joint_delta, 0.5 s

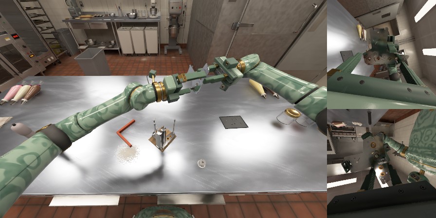R joints 85 44 -74 71 -43 102 48, 512 -142 381, -35 94 0, -91 -34 -23, 37. L joints 65 23 -63 108 -134 23 65, 509 -112 350, 35 -94 0, -46 -18 87, 110. Torso joints 302. Base. Head 0 46. Camera 161 0 579, 69 0 -72, 0 -100 0

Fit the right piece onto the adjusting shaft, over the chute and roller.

R500500500500501500500464 L512491488487487493521492 B500500500 E500500
